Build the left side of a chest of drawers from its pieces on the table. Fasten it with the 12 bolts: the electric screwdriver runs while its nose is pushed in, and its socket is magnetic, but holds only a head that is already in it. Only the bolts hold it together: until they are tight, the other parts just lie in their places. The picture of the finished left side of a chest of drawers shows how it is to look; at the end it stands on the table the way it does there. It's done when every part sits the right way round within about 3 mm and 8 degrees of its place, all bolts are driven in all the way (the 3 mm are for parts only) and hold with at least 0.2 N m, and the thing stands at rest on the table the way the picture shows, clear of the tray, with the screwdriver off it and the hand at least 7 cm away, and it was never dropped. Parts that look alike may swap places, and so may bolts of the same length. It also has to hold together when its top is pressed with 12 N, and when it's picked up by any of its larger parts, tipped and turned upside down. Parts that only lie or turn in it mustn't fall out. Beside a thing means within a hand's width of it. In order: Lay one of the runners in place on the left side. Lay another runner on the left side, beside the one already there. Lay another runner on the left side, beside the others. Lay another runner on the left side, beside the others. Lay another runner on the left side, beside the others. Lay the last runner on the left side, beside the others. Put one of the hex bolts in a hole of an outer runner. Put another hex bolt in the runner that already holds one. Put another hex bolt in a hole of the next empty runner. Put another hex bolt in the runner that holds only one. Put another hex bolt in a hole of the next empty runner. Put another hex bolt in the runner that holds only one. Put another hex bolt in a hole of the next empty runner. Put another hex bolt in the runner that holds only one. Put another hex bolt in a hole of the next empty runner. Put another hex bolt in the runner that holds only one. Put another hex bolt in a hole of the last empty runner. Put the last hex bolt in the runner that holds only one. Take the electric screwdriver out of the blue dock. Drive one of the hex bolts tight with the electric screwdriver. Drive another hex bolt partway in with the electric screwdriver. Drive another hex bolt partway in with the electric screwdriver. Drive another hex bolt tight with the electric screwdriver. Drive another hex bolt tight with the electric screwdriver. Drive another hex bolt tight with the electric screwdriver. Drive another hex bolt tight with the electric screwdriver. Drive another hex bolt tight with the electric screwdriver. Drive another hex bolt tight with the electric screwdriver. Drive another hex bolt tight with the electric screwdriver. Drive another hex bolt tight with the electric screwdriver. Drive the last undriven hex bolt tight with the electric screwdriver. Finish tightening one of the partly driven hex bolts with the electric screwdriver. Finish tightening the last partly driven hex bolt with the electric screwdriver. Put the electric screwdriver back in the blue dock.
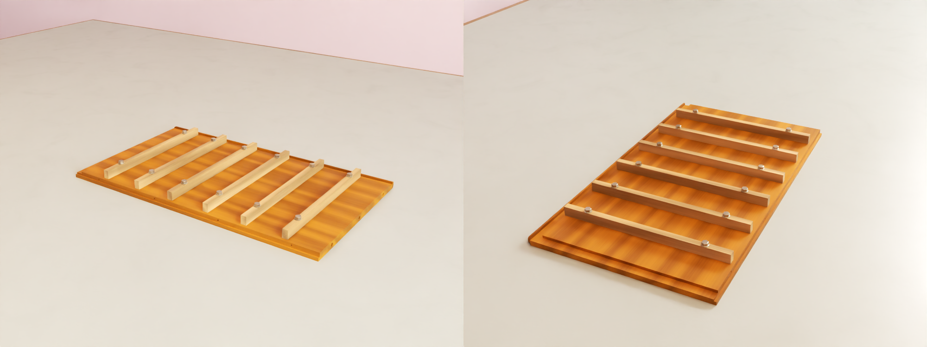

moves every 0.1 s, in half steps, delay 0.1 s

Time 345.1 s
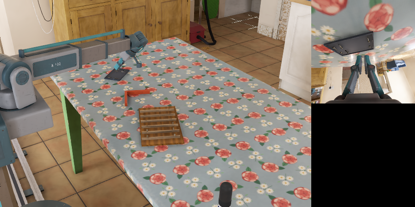C530 R440711724442578523450488414006e458663692

R538490383462516485500
R540494381462516485500
R542496378463516484500
R542494378464518482500
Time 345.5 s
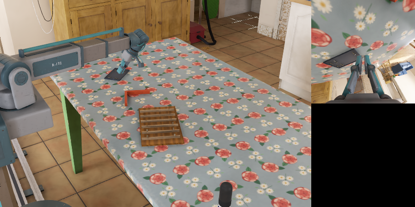C530 R446709705450586510441475424006e458657680

R539494378464518482500
R538496380465518480500
R540498381465518480500
R541498382466518479500
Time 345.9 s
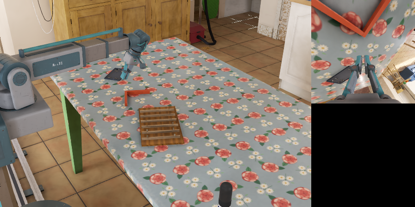C530 R453708684460591497430467436006e459654668

R541498382466518479500
R541500382467518477500
R541502382467518477500
R541502380468518475500
